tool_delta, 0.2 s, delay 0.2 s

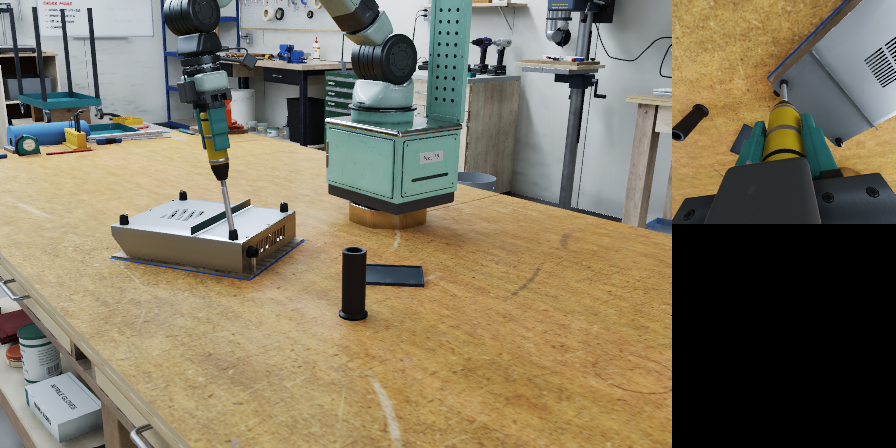R -214 206 1186, 14 99 -2, -57 10 81, 36. Camera 1217, 0 29 96, 100 -1 0

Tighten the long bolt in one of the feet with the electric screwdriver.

R488490500495506501490
